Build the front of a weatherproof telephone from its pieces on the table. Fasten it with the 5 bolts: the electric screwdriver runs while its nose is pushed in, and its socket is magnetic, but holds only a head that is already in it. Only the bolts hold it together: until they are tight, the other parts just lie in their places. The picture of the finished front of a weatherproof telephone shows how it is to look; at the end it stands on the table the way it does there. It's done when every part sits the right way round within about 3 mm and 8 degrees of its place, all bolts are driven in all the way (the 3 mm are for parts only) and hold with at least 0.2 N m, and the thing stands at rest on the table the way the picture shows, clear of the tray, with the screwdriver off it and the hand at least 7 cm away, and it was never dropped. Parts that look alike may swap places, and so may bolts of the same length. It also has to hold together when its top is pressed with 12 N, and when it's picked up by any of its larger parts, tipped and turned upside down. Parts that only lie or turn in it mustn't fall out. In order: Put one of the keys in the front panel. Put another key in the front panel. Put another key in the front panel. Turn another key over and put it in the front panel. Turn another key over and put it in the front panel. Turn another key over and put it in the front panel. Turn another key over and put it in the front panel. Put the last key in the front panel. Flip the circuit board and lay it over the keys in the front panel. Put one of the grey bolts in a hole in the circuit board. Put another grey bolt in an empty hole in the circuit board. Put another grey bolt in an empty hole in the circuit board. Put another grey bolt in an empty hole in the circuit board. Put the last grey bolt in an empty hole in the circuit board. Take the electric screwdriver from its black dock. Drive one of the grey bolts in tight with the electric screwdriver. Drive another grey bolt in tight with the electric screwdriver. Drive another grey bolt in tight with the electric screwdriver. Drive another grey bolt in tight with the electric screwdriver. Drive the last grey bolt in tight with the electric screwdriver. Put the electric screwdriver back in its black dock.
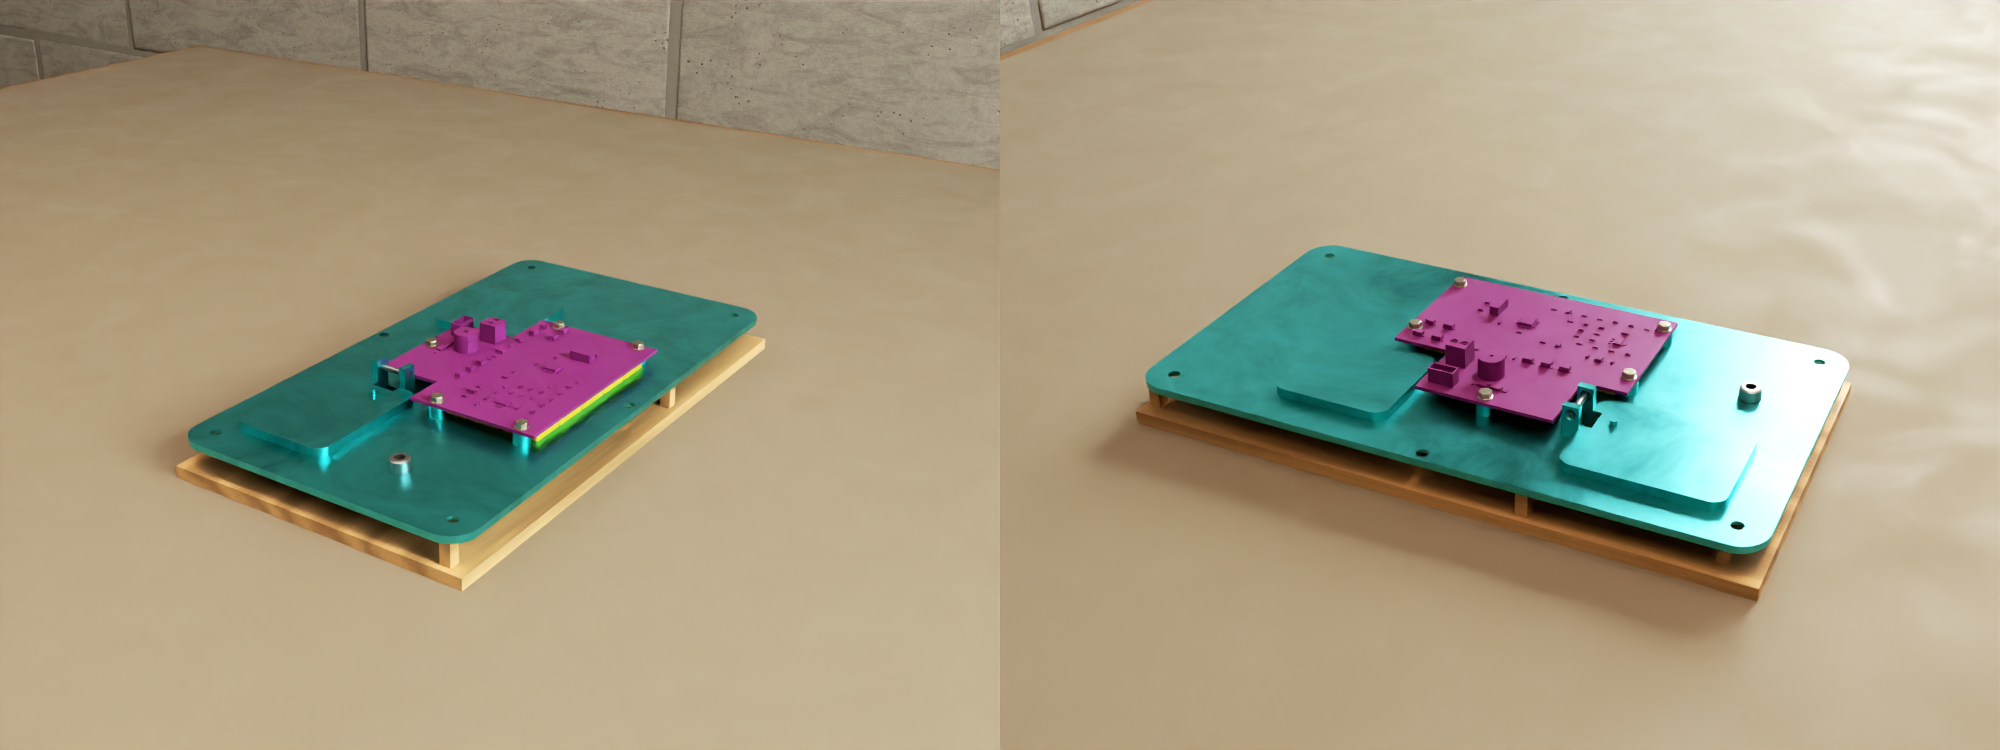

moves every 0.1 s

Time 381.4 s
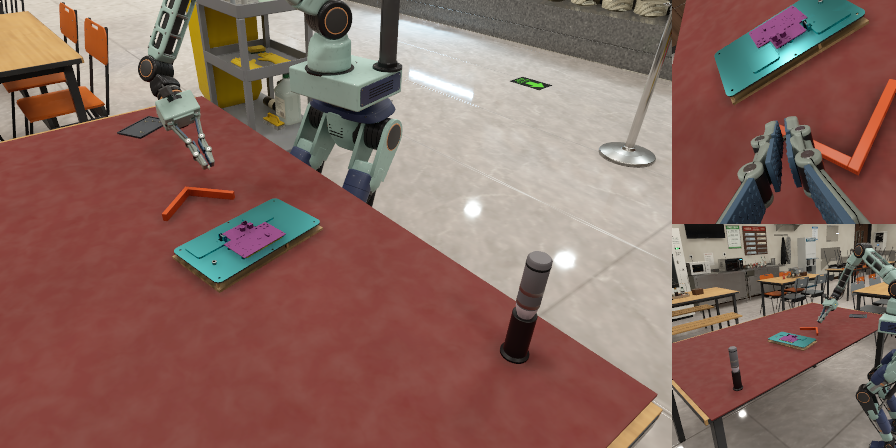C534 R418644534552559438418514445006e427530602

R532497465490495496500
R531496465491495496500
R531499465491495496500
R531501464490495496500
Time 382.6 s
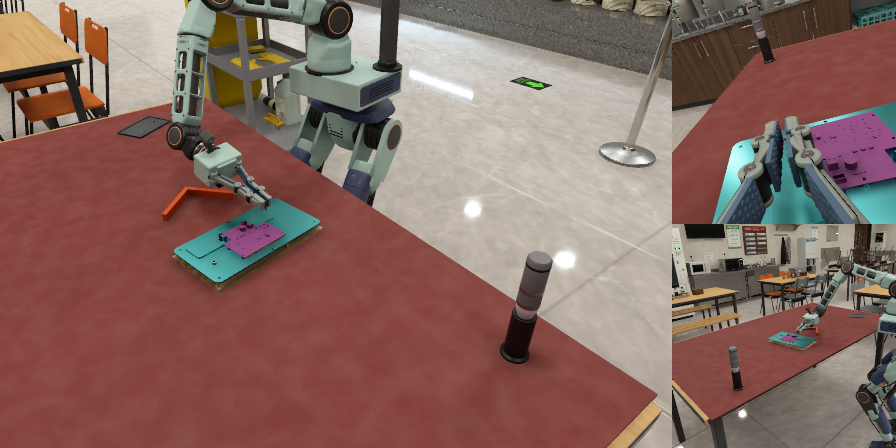C534 R456647490572524435433500426006e423558583

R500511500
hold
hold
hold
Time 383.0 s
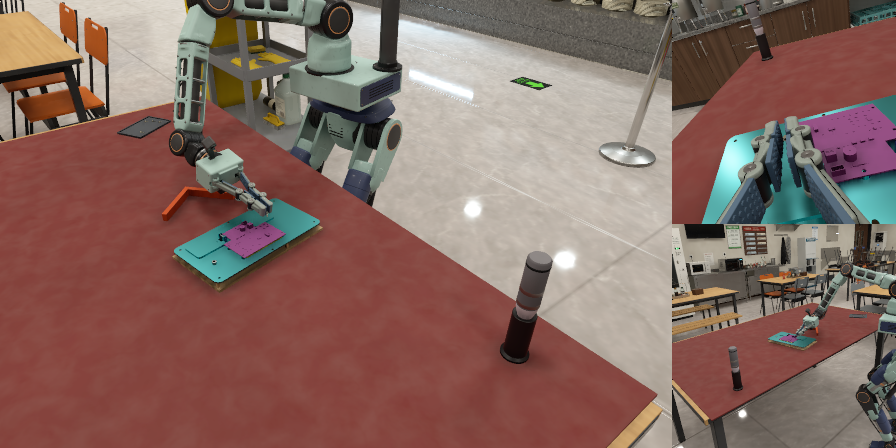C534 R457650490572524435433500426006e423560583

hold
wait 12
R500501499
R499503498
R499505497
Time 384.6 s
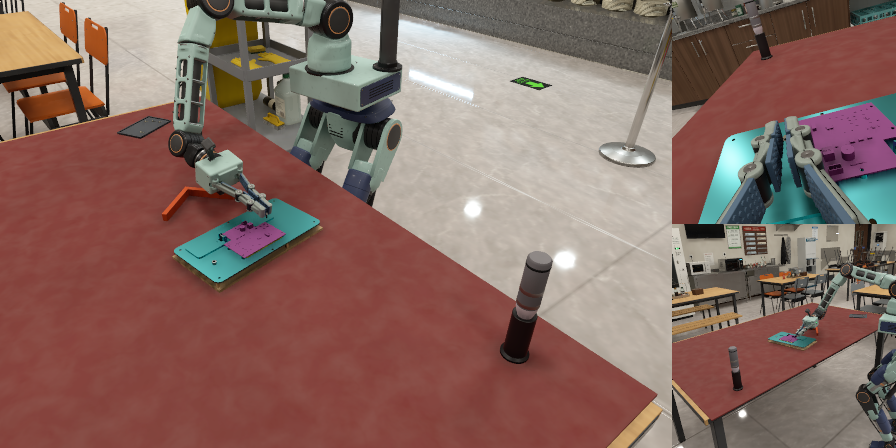C534 R456651490572524435433500426006e423561582

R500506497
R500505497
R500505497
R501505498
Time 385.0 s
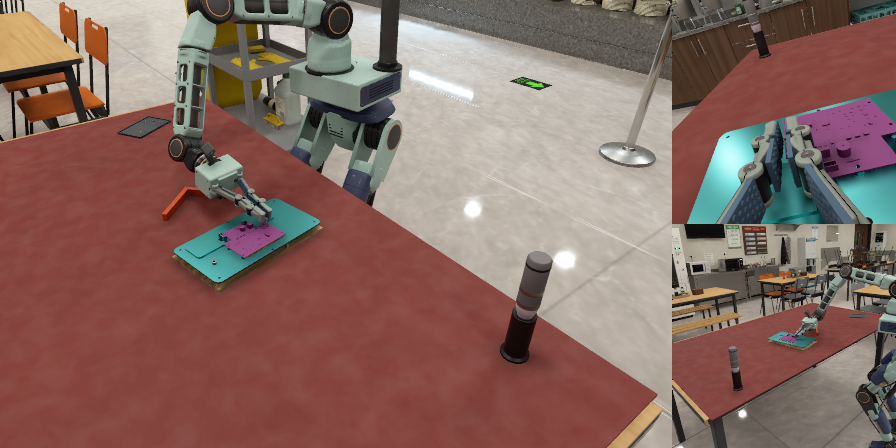C534 R456653489572524435433500426006e423564581

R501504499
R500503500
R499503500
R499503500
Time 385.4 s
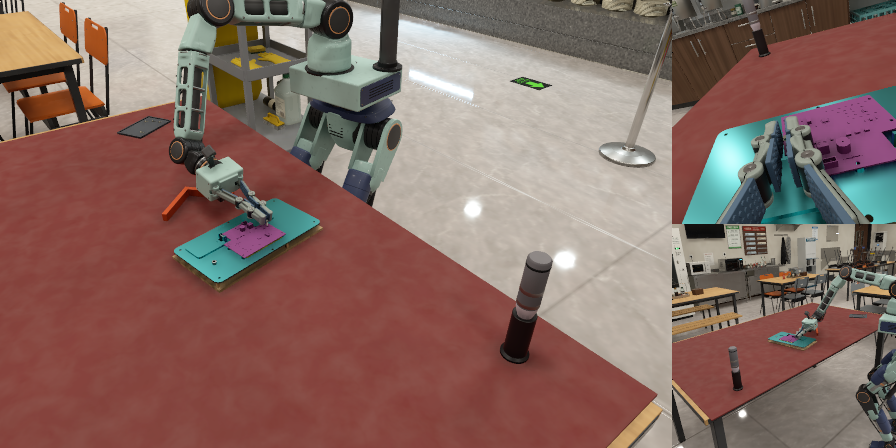C534 R456654488572523435433500426006e423565581

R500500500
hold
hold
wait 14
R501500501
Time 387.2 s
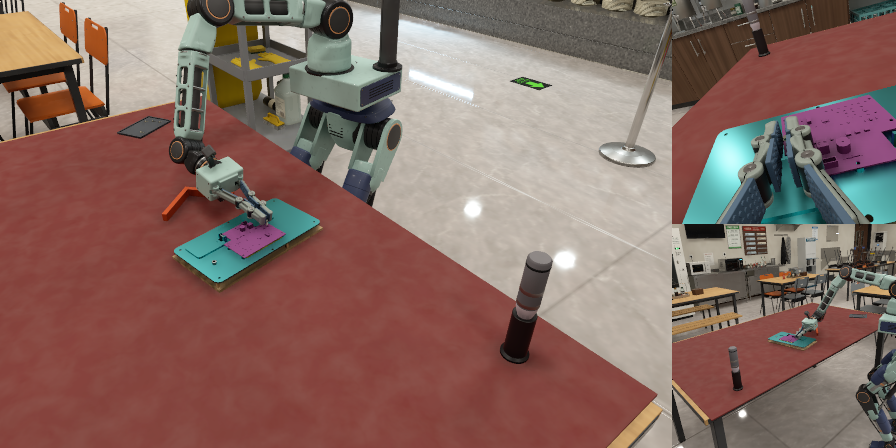C534 R456654488572524435433500426006e423565581

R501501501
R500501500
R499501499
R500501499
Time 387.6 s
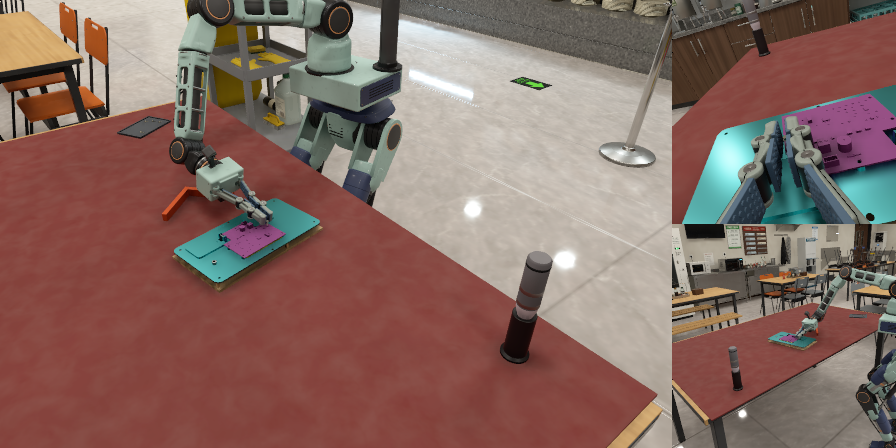C534 R456654488572524435433500426006e423565581

R501501500
R501501501
R499501500
R499501499
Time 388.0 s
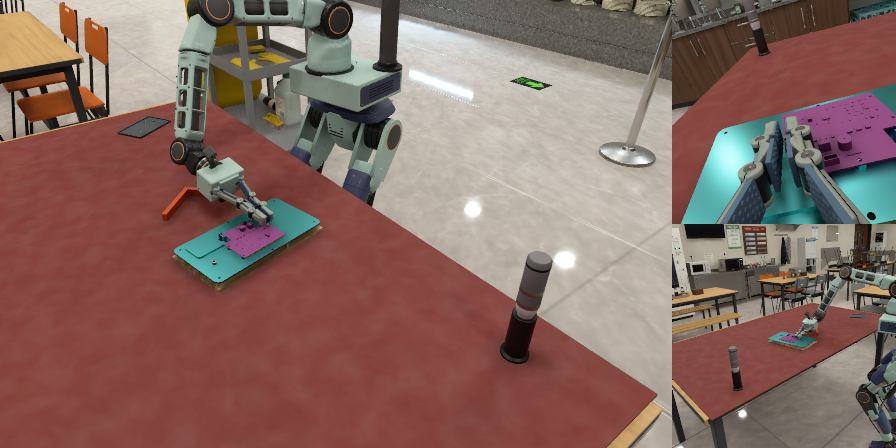C534 R456655489572524435433500426006e423565581

R500502499
R501502500
R500501501
hold
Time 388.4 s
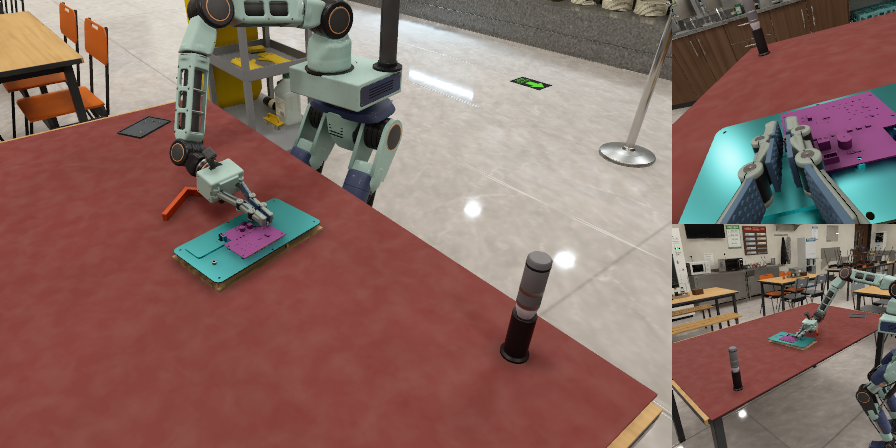C534 R456655488572523435433500426006e423566581

R499502500
hold
R500501499
hold
hold
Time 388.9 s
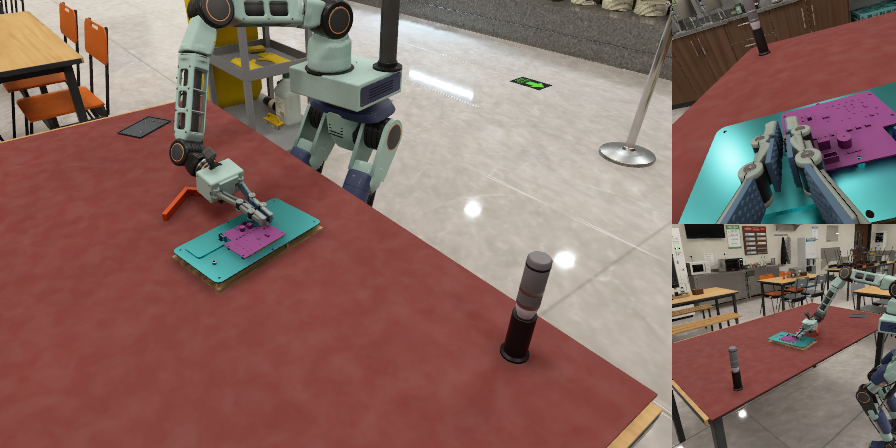C534 R456655489572523435433500426006e423566581

Re493504508
hold
hold
hold
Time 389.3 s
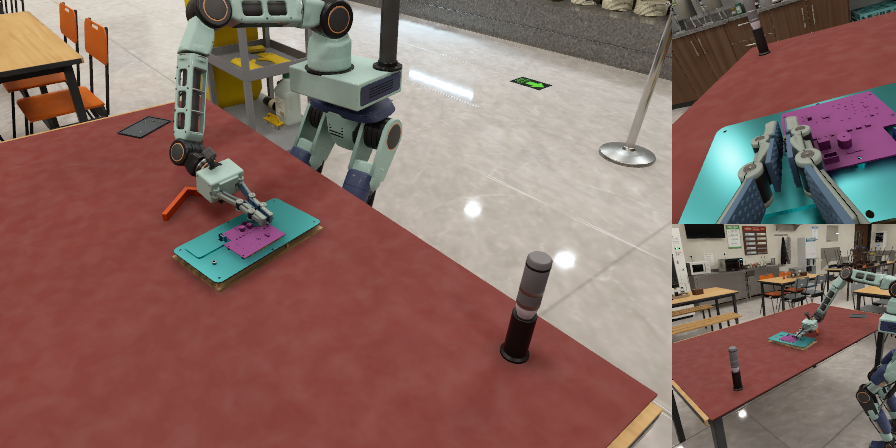C534 R456655489572523435433500426006e421567583

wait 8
R499500499
hold
R500500499500500500514
R500500499500500500506
hold
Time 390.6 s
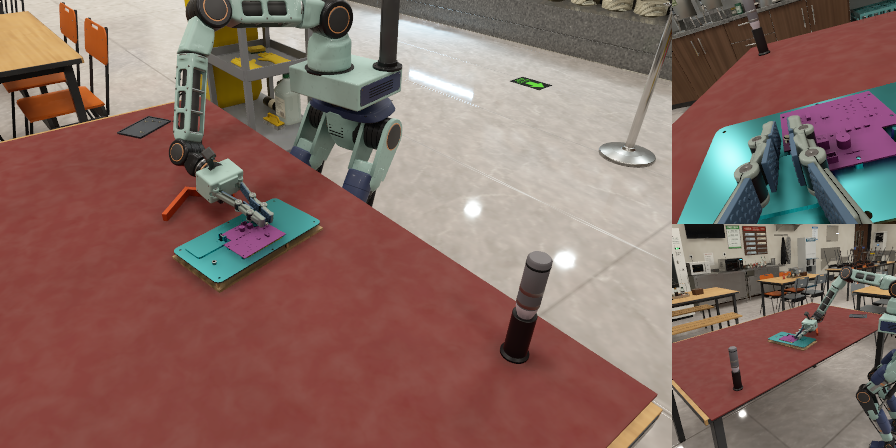C534 R456655488572524435433500426012e421567583

hold
hold
R500495500
R501488500
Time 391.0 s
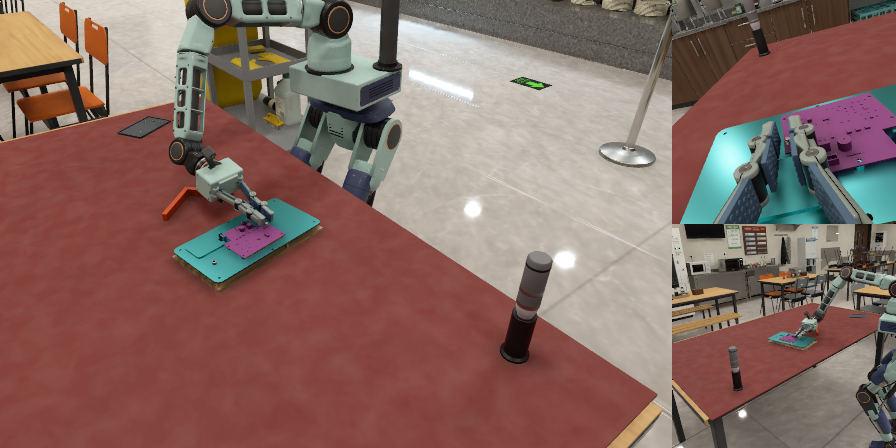C534 R456654488572524435433500426012e421566583

R500484500
R500486500
R500492500
R500497500
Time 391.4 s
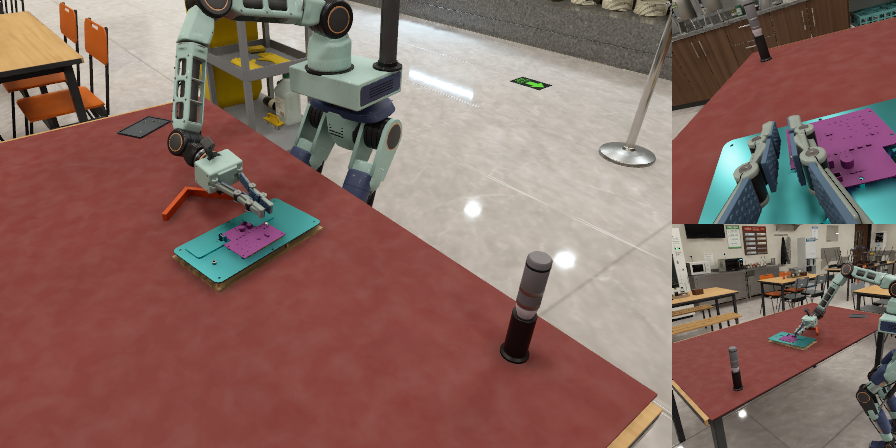C534 R456649488572524435433500426012e422561584

hold
hold
hold
hold
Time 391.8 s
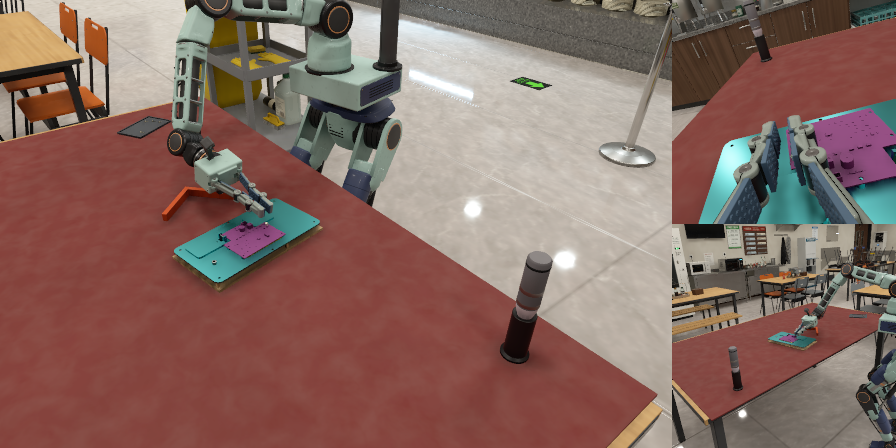C534 R456649488572524435433500426012e422561584

hold
hold
hold
hold
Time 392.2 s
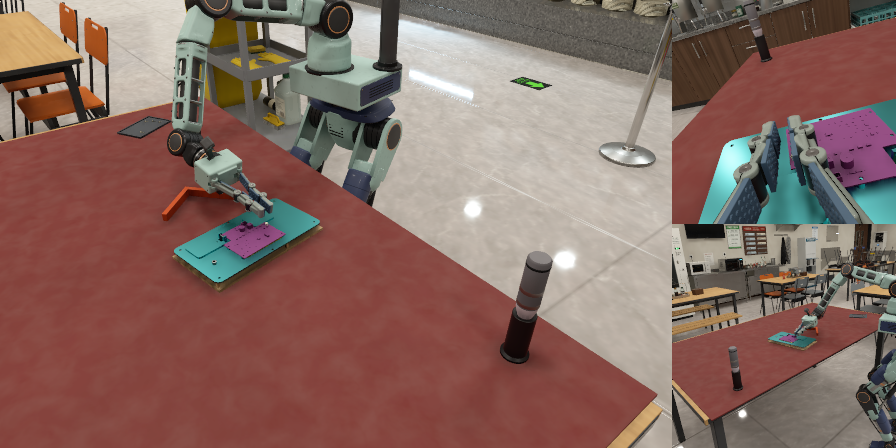C534 R456649488572524435433500426012e422561584

hold
hold
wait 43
R495500506501501501500
R488500515504502502500
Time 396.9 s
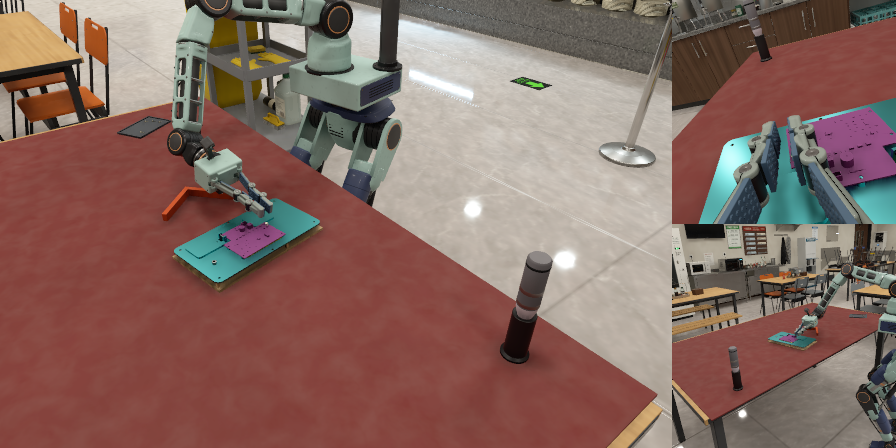C534 R456649489572524435432500426012e421561585

R479500525506503502500
R473500533508504503500
R470500539509505504500
R470500542509505504500
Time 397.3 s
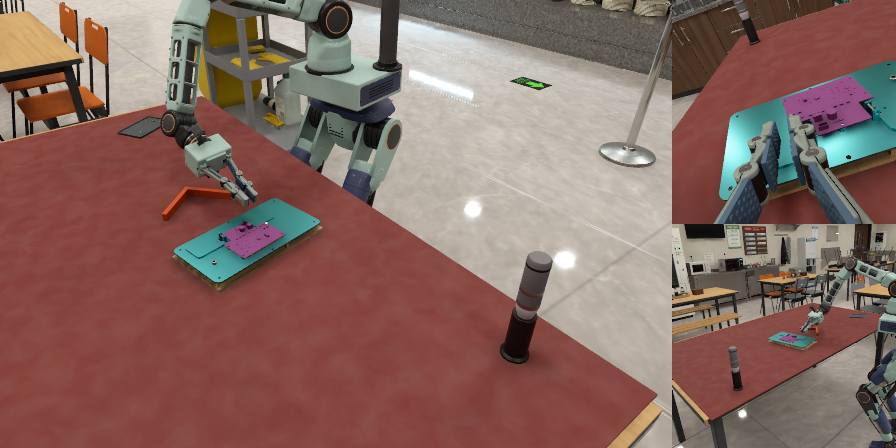C534 R445649503566535433428505431012e420550593

R471500541510504503500
R471500540510504503500
R470499539510504503500
R467499541510505504500
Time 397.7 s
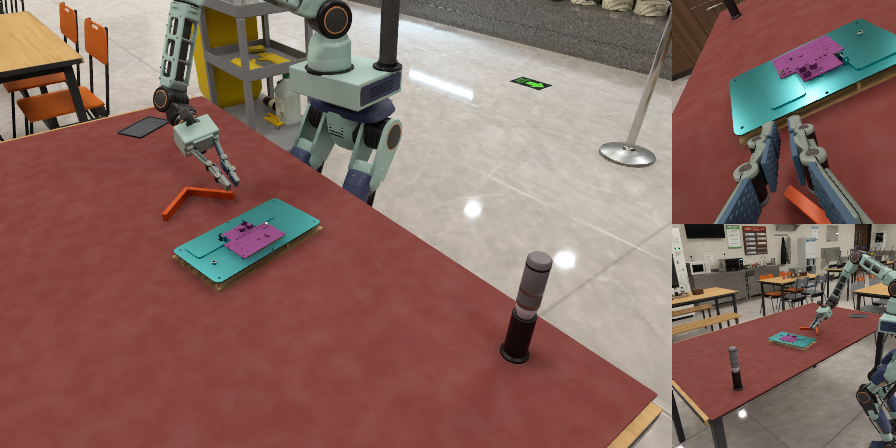C534 R431649521559548435422511438012e421540601

R468500540509505504500
R469501540509505503500
R470501538510504503500
R468500537510504504516
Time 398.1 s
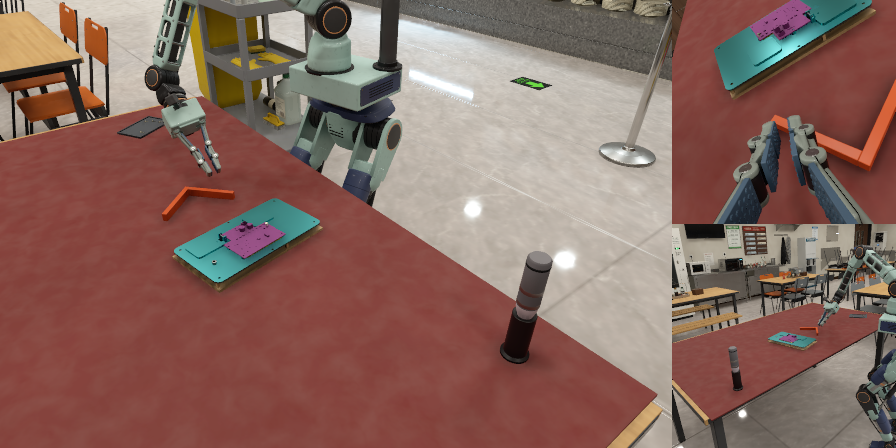C534 R417649539550560438417515447012e423532607

R469499537510505504500
R469499540510505503500
R470499540510505503500
R470501538510505504500
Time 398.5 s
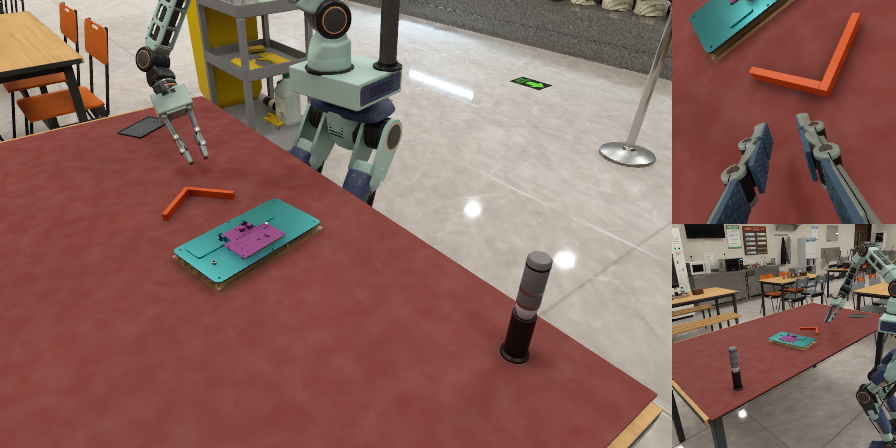C534 R404649556542571444412518456028e425528611

R470502538510505504500
R470502538510505504500
R470501539510505504500
R471500539510505504500
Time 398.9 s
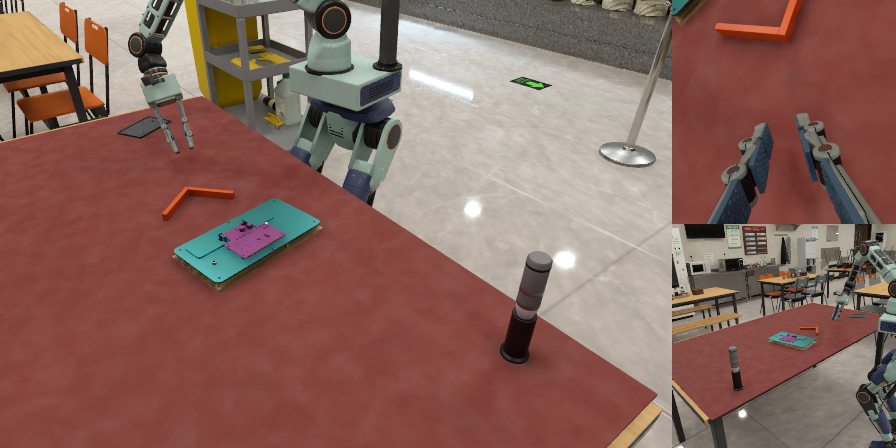C534 R390649573534581452408518466028e425526613

R469500539510505504500
R467501538509505504500
R467502538510505504500
R469503539510505504500
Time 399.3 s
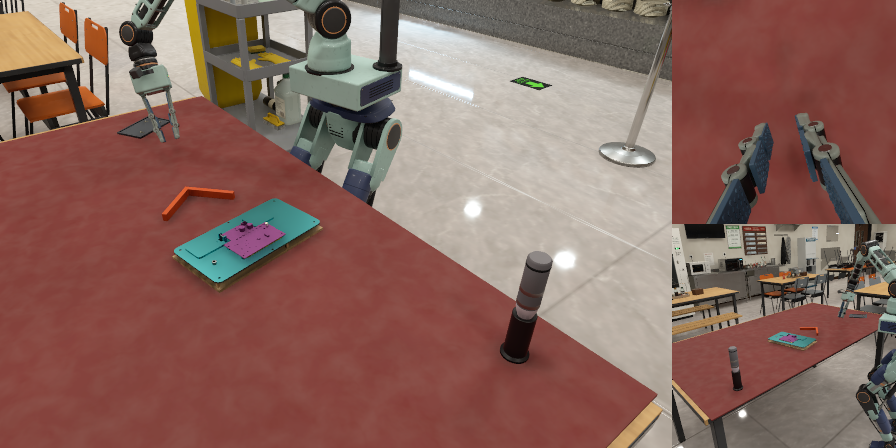C534 R376650591525589462405517476028e424527615

R471501538510505504500
R472499539510505504500
R472499538509505504500
R472501538509505504500
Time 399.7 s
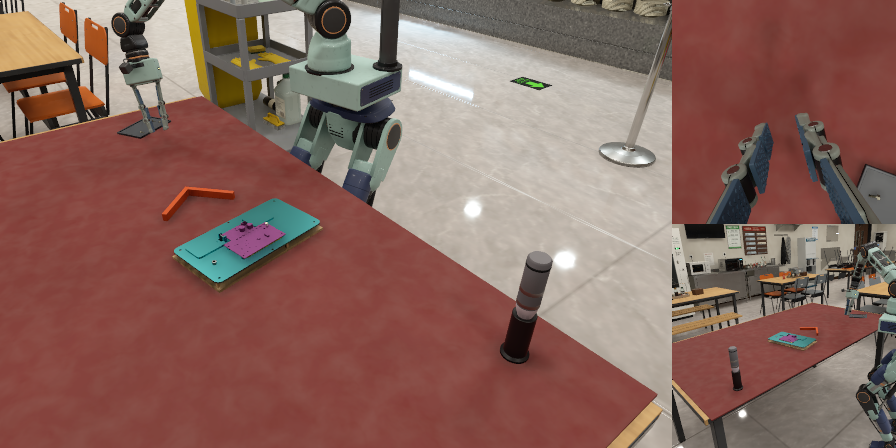C534 R363650608518595474402514485028e422530616

R471503538510505504500
R470504537510505504500
R470505537510505504500
R472508536509505504500
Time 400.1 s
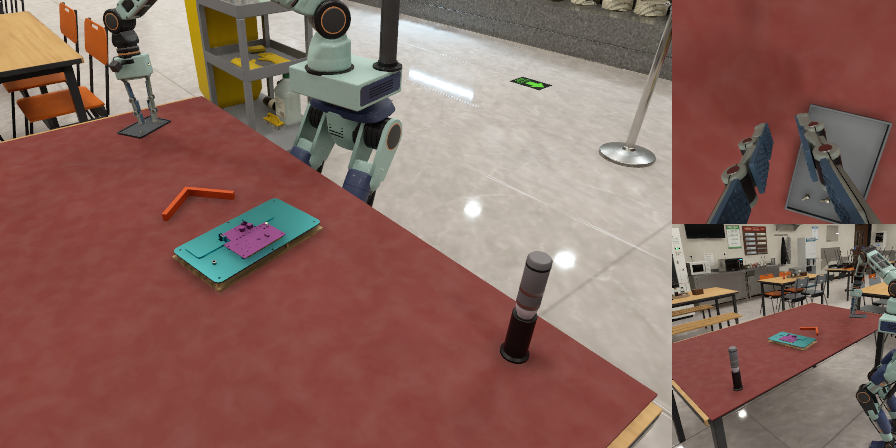C534 R350651625512598487401511495028e417537617

R479513527507504503500
R488518515504502502500
R496515505
R499506501
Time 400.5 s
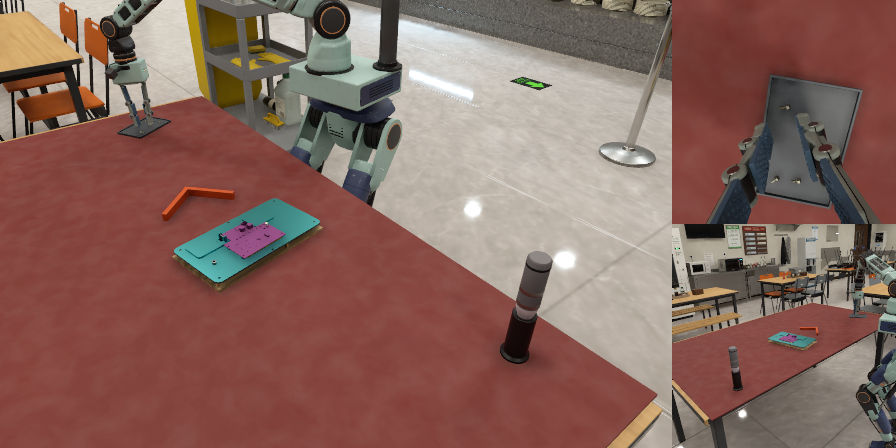C534 R344658632509599493400509499028e413544618

hold
hold
hold
hold
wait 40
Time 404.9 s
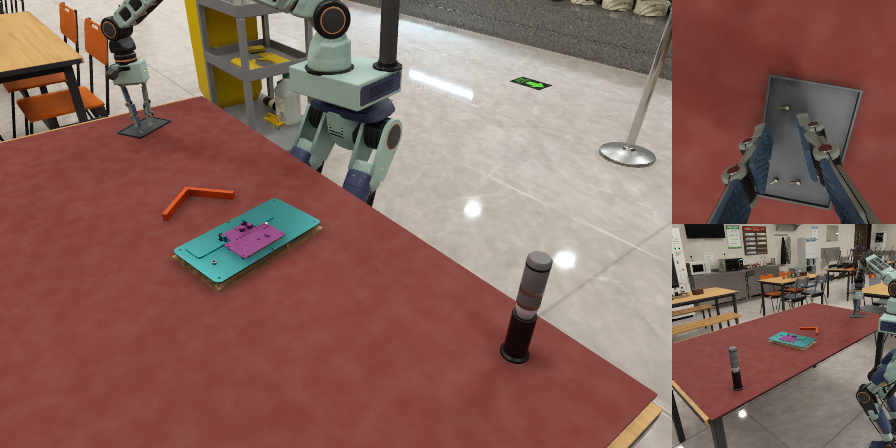C534 R344658632508599493400508499028e413544618

R500498500
R500488500500501500500
R500478501500502501500
R499476505499507502500
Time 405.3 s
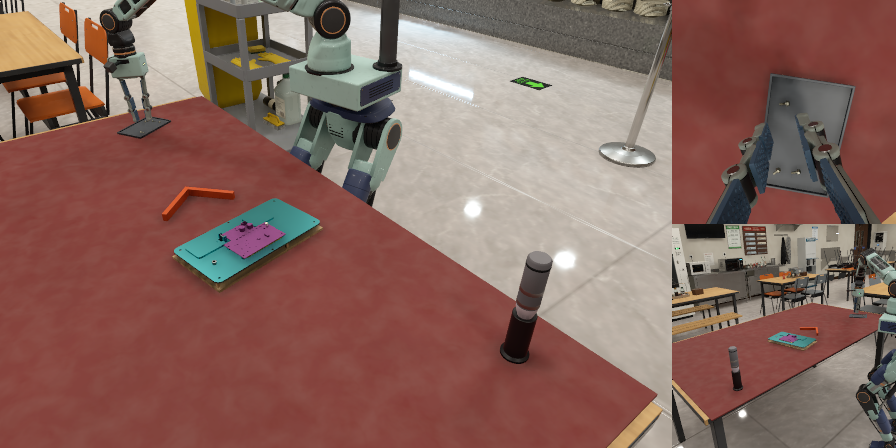C534 R344651633506600493400507502028e415541618

R497481509498513502500
R496491511498516502500
R496499511498517503500
R496503511498517503500
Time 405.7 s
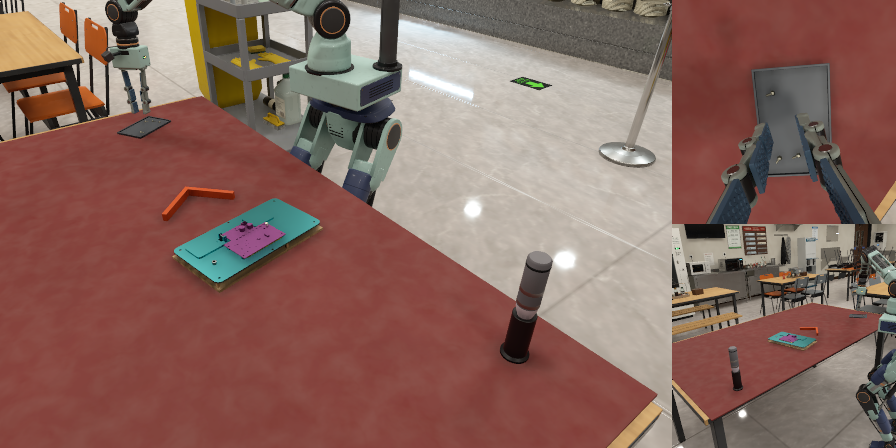C534 R342648638500599489403503526028e417537621

R496503512498517503500
R496503512498517503500
R497503512498517504500
R496502512498517504500
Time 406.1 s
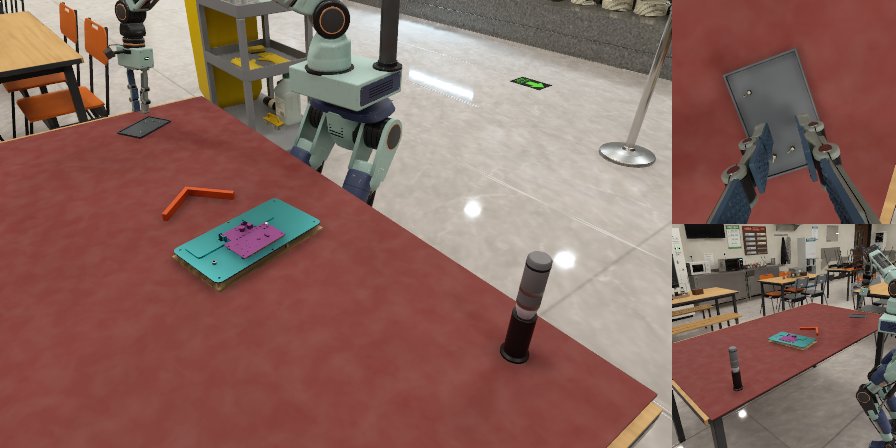C534 R341649643492599487414500550028e417535623

R496503512498516503500
R496506511498516503500
R496510510499515503500
R497515506499510502500
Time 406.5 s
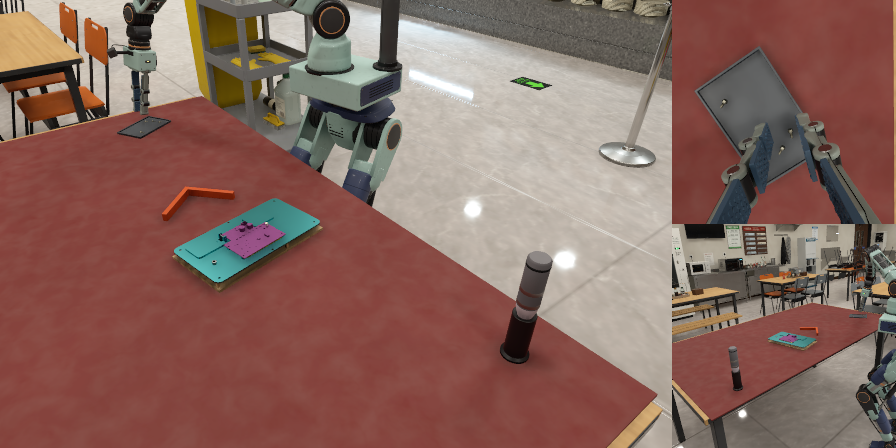C534 R339652648485598487427498568028e417535624

R498518503
R500512501
hold
R500500499
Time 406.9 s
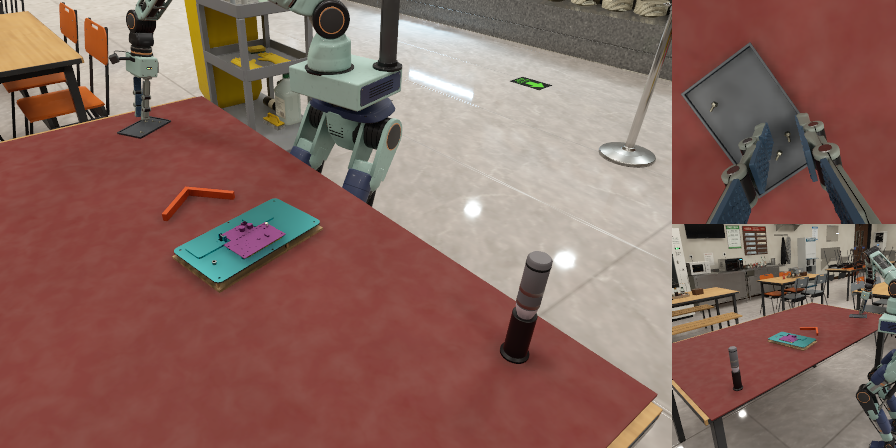C534 R339656648484598486428498570028e415538625

hold
hold
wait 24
R500501500500500500485
R500502500
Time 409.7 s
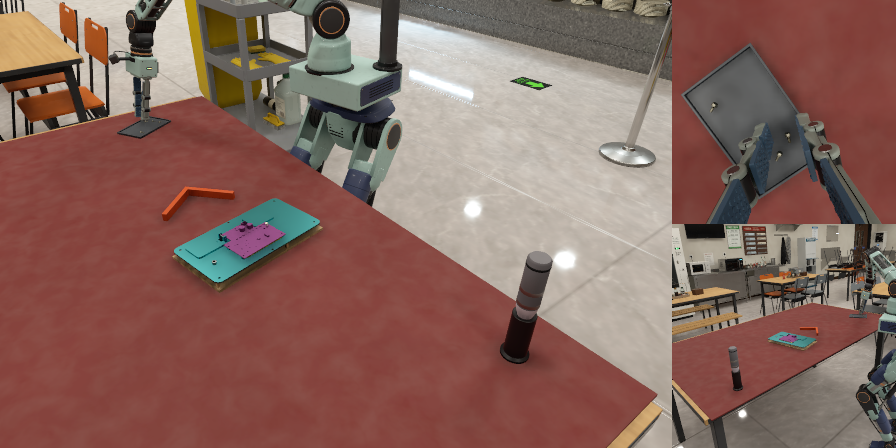C534 R339657648484598486428498569025e415538625

R500503500500499500500
R500503501500498500500
R501503501500498500500
R501503500
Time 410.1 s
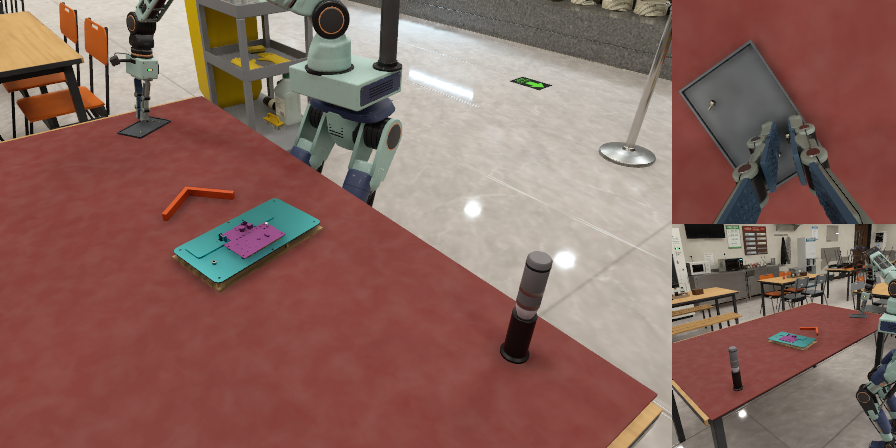C534 R339658649485598486426498568013e415539626

R500504499500499500500
R499505500
R499505501
R500504501
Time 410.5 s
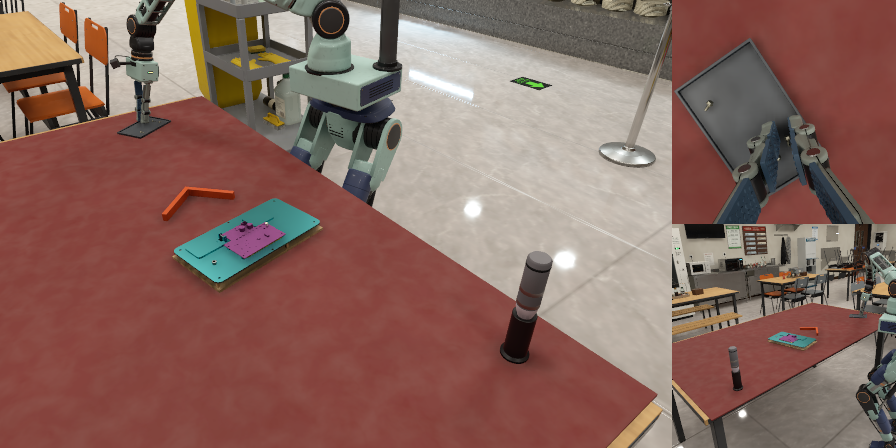C534 R338660648485598486426498567013e414540626

R500504500
R500504500
R500500500
hold
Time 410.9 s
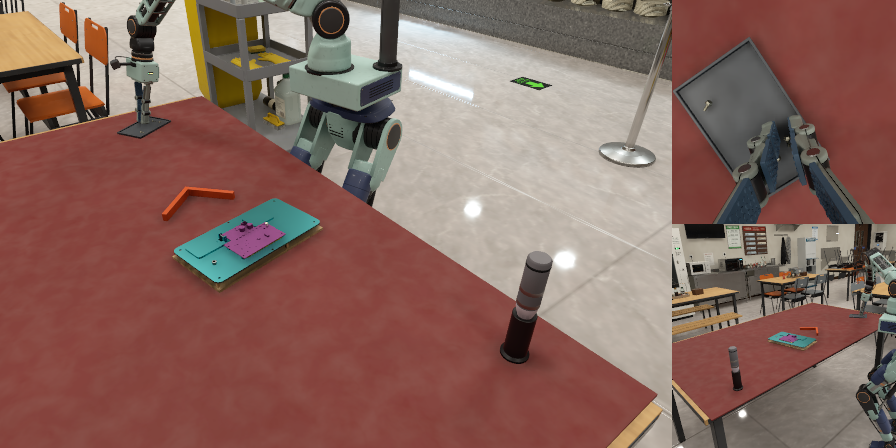C534 R338661648485598486426498567013e414540626

hold
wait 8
R500500500500500500487
hold
hold
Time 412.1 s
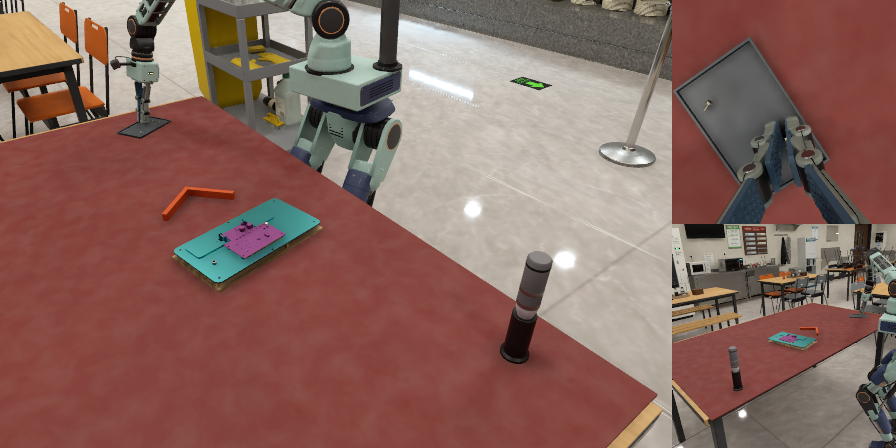C534 R339661648485598486426498567006e414540626

hold
hold
hold
hold
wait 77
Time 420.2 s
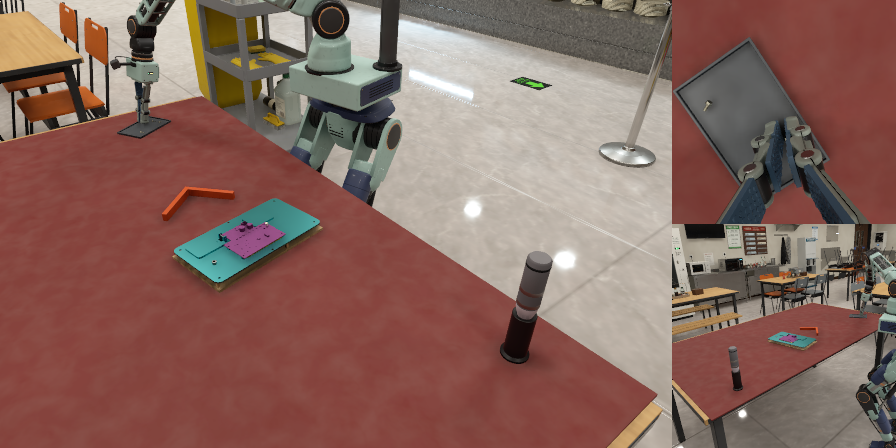C534 R339661648485598486426498567006e414540626

R500495499
R502484498
R507475493501500500500
R516472481
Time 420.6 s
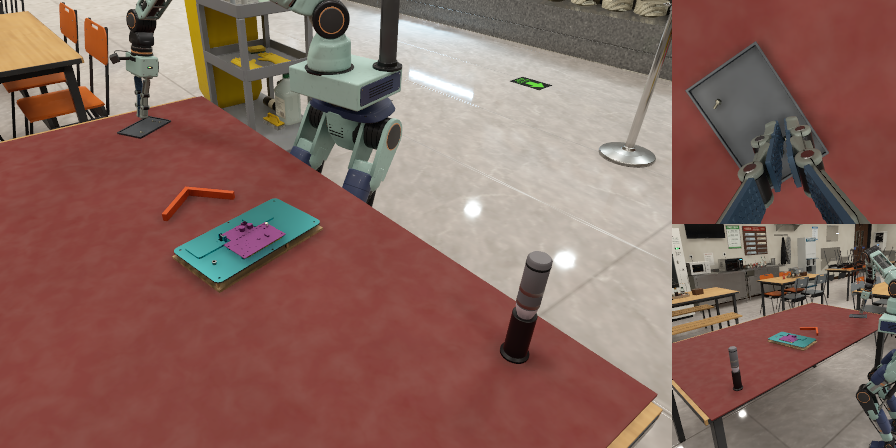C534 R340654647484598486426497567006e417536624

R525477469501500500500
R531487463502500500500
R535495461502500500500
R534499462502500499500
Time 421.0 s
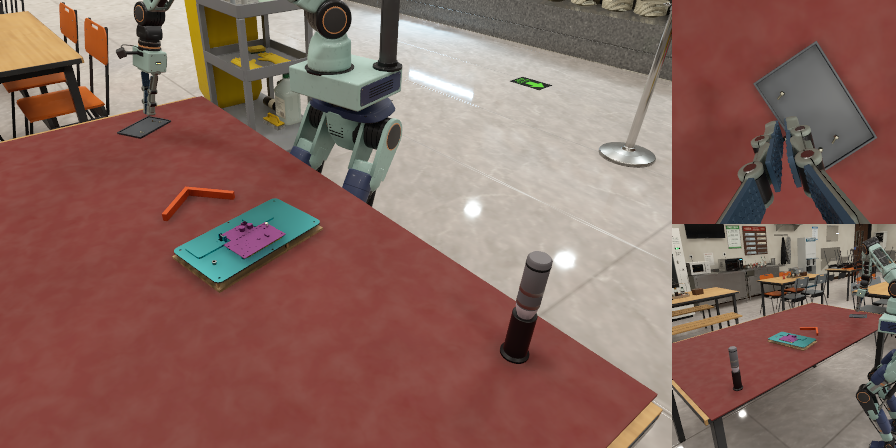C534 R353648632483598489426495567006e428523614

R532500463502500499500
R531500462
R532500460501500500500
R533499461502500500500
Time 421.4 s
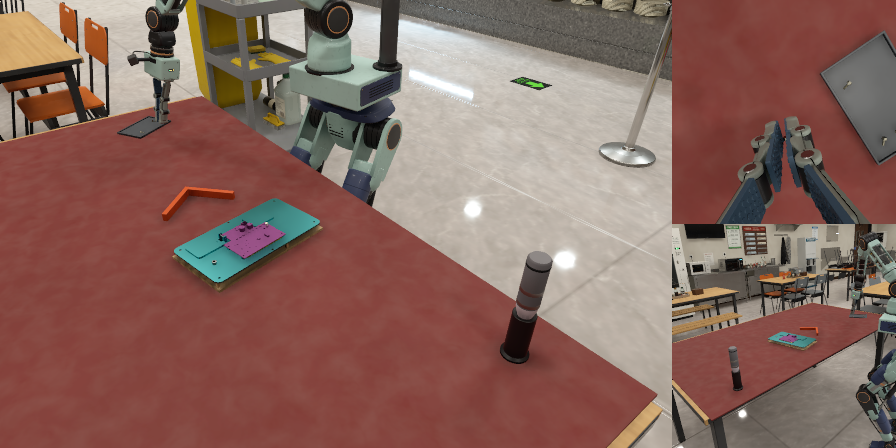C534 R367648615483598491426493567006e439516605

R535498461
R534498461501500500500
R532499460
R530499459500500500500
